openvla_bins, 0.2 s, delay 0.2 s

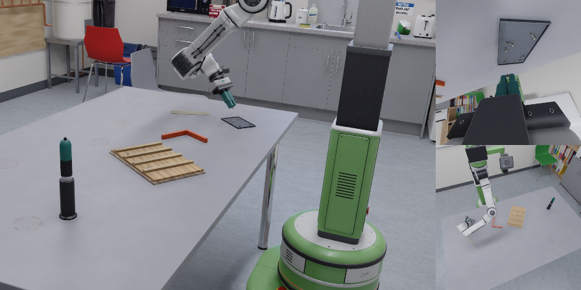R 61 -181 2262, 48 87 -14, 68 -27 68, 6. Base. Camera 682, 7 -94 -34

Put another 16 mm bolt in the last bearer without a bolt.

104 133 102 143 130 139 13 128 128 128
